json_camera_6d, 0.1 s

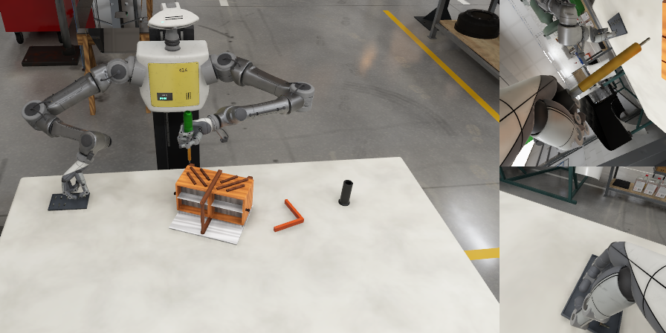R -675 122 1923, 20 94 26, -97 23 -11, 1, tips 18 38 122, 19 63 124, 7 47 80, -11 44 71. L -242 -69 1772, -27 66 -70, 96 19 -19, 0, tips 22 -64 115, 22 -41 73, 6 -39 73, -11 -36 67. Base. Camera 1333, 5 -80 -60
{"right": {"position": [-0.675, 0.122, 1.923], "rotation": [0.166, 0.230, -0.959, -0.966, 0.235, -0.111], "gripper": 0.001, "thumb": [0.018, 0.038, 0.122], "index": [0.019, 0.063, 0.124], "middle": [0.007, 0.047, 0.080], "ring": [-0.011, 0.044, 0.071]}, "left": {"position": [-0.242, -0.069, 1.772], "rotation": [-0.008, 0.728, 0.685, 0.964, 0.187, -0.188], "gripper": 0.000, "thumb": [0.022, -0.064, 0.115], "index": [0.022, -0.041, 0.073], "middle": [0.006, -0.039, 0.073], "ring": [-0.011, -0.036, 0.067]}, "base": [0.000, 0.000, 0.000]}

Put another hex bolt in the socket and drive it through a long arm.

{"right": {"position": [-0.712, 0.120, 1.942], "rotation": [0.081, 0.386, -0.919, -0.993, 0.105, -0.044], "gripper": 0.001, "thumb": [0.018, 0.038, 0.122], "index": [0.019, 0.063, 0.124], "middle": [0.007, 0.047, 0.080], "ring": [-0.011, 0.043, 0.071]}, "left": {"position": [-0.238, -0.075, 1.795], "rotation": [0.018, 0.774, 0.633, 0.953, 0.179, -0.245], "gripper": 0.000, "thumb": [0.025, -0.071, 0.110], "index": [0.022, -0.049, 0.060], "middle": [0.005, -0.048, 0.062], "ring": [-0.012, -0.047, 0.059]}, "base": [0.000, 0.000, 0.000]}
